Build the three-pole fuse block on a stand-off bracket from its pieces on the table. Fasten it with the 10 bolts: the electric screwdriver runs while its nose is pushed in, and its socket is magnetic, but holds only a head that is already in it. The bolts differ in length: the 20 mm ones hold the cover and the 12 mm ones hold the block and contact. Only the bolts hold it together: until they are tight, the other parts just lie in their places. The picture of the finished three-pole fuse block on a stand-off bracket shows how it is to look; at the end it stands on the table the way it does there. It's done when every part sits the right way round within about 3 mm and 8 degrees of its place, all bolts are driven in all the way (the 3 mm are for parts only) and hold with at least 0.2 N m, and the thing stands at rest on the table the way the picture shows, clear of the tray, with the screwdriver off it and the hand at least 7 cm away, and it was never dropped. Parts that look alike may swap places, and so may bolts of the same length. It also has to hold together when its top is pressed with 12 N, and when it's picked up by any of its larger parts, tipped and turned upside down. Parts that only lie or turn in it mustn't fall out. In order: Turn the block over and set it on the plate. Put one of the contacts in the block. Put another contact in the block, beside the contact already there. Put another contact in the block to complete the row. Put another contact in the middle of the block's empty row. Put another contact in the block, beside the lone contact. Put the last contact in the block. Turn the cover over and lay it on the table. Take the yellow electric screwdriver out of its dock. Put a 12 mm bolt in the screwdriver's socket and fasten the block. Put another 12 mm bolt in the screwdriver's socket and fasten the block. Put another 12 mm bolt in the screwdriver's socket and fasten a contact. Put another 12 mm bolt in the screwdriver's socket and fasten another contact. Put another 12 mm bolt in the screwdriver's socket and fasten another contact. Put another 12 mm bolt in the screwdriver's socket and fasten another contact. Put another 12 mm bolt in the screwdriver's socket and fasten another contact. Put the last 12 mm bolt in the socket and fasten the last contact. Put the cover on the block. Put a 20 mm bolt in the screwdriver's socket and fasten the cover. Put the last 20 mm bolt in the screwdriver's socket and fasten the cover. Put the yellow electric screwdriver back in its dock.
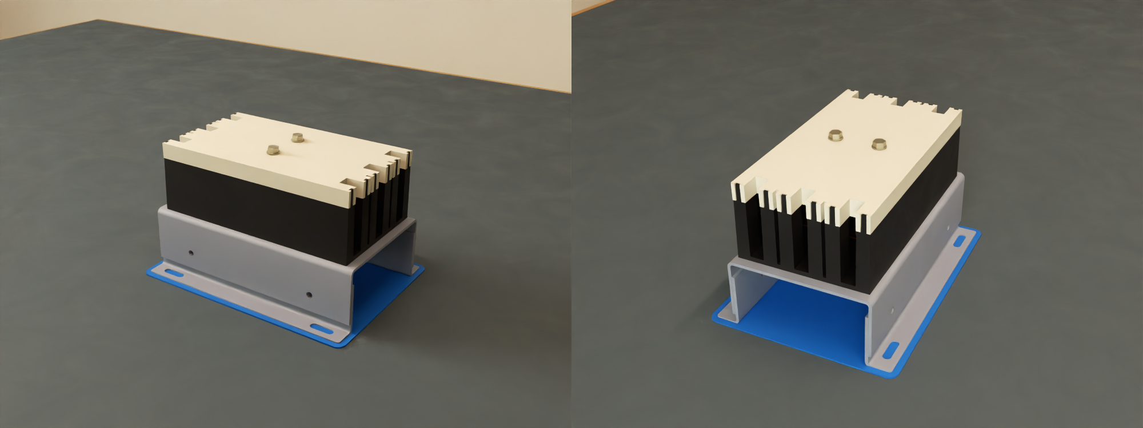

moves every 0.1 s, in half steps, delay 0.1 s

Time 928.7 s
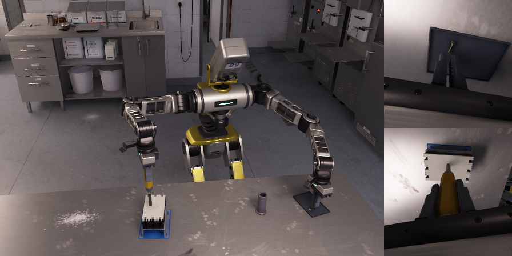C529 R456716533499600499469501595028e433674600 L635769556499600500468500595007e637707628

R498512498
hold
R500512500
hold
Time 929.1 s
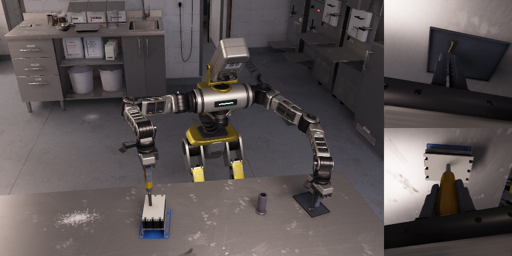C529 R456716533500600500469500595028e433674600 L635769556499600500468500595007e637707628

R498512500
hold
R498512500
hold
